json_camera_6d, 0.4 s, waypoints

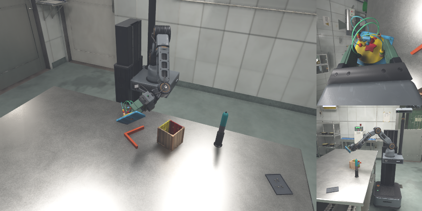R -118 24 1125, -76 56 -32, -10 38 92, 67. Base. Camera 872, 5 -84 -54
{"arm": {"position": [-0.118, 0.024, 1.125], "rotation": [-0.637, -0.735, 0.233, -0.102, 0.379, 0.920], "gripper": 0.067}, "base": [0.000, 0.000, 0.000]}

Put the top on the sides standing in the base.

{"arm": {"position": [-0.029, 0.016, 1.146], "rotation": [-0.631, -0.751, -0.194, -0.466, 0.167, 0.869], "gripper": 0.058}, "base": [0.000, 0.000, 0.000]}
